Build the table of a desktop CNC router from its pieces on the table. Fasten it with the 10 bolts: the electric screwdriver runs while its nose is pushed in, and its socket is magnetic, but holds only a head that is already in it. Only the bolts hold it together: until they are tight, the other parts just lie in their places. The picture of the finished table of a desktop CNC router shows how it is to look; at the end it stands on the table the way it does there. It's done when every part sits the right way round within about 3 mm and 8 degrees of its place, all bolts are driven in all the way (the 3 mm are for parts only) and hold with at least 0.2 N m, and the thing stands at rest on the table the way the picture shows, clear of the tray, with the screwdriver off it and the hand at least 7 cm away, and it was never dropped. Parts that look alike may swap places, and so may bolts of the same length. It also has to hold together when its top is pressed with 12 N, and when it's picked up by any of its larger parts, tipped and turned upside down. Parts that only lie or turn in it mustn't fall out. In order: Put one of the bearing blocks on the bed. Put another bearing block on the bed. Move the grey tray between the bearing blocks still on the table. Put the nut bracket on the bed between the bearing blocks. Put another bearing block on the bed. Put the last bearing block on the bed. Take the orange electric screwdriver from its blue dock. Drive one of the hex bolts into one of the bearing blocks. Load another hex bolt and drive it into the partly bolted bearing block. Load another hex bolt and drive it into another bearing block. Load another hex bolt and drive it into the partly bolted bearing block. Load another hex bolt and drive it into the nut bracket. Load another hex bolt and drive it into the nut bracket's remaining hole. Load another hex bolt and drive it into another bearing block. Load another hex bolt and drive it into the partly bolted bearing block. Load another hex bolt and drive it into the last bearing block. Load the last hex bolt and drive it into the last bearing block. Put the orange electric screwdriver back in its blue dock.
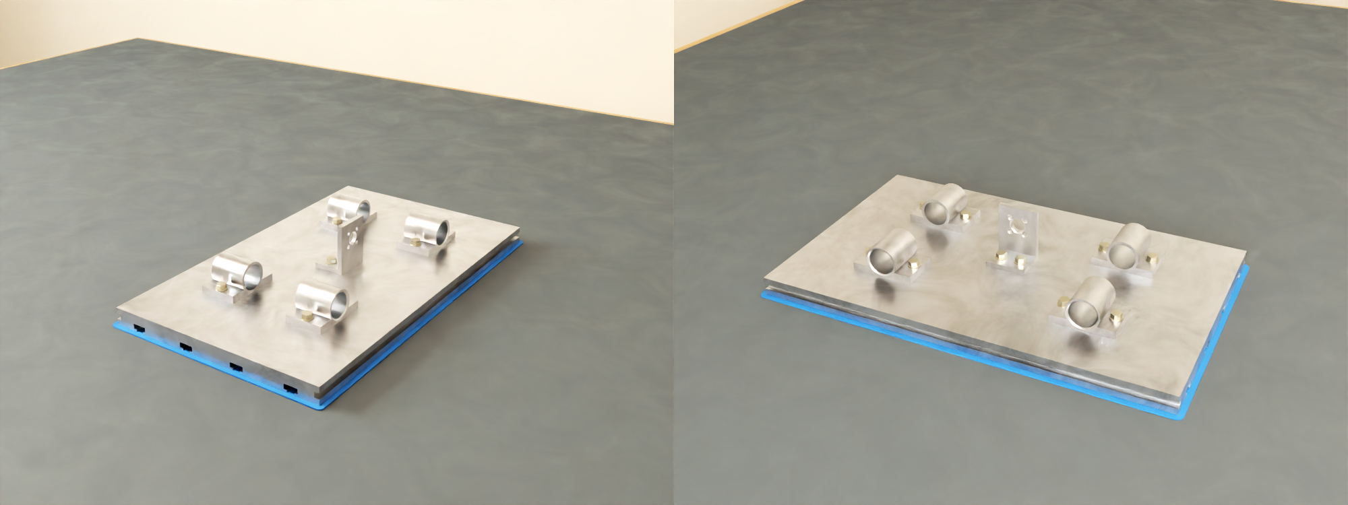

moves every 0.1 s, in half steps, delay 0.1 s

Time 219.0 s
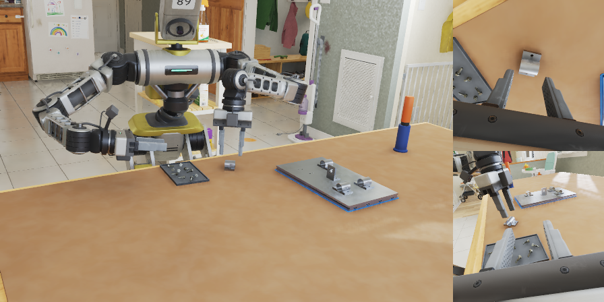C519 R464603549596510525526488404044e372599596 L508619579499598482600500493045e558581639

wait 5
L499506498
L499512498
L500524497
L501532494
L502532496
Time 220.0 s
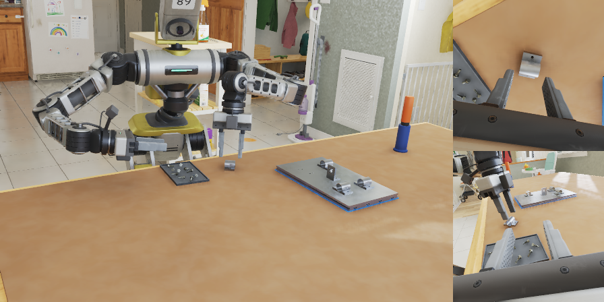C519 R464603549596510525526488404044e372599596 L508621578499598482600500493045e558583639

L500526500
L500518500
L502510499
L502504499
